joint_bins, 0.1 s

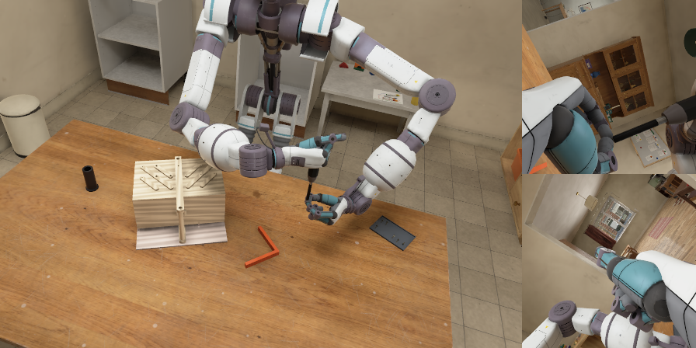R joints 69 -1 -50 76 122 -67 21, 549 346 436, -91 41 3, 41 91 2, 0, tips 84 117 98, 32 46 78, 7 44 69. L joints 86 70 -120 99 74 60 96, 625 315 225, 25 -93 28, -96 -26 0, 0, tips 24 -50 133, 28 -65 136, 9 -55 82. Torso joints 515. Base. Camera 1587 381 1150, -74 -17 -65, -29 95 8

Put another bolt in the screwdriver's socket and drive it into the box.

129 128 128 128 128 128 128 0 128 128 128 128 128 128 128 128 128 138 133 121 134 129 115 128 0 128 128 128 128 128 128 128 128 128 127 128 128 128
